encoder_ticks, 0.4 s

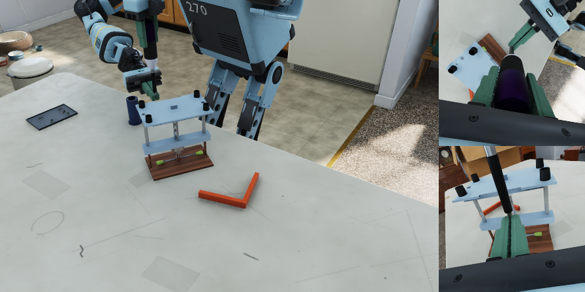R joints 88 26 -99 103 -46 -13 -68, 473 113 168, 34 93 -15, 94 -34 0, 2. L joints 131 31 -90 99 107 -96 -10, 477 121 344, 0 -1 -100, -98 -19 0, 37. Torso joints 441. Base. Camera 1160 980 762, -61 -54 -58, -66 75 -1
3054,2341,918,3220,1522,1903,1277,2,3534,2396,1021,3172,3260,955,1936,37,441,0,0,2048

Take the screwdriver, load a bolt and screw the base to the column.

3056,2341,917,3222,1524,1902,1277,0,3521,2400,1016,3183,3247,965,1941,1,441,0,0,2048
